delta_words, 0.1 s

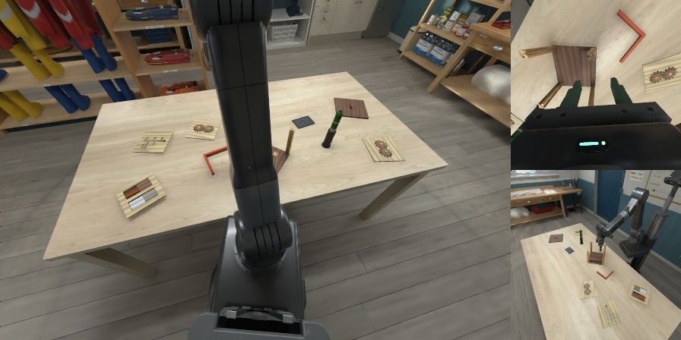R -61 482 624, 1 100 -3, -92 2 40, 55. Base. Camera 742, 0 81 59, 100 0 0

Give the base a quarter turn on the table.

R right 40 down 6 away 25 tipaway 1 cw 4
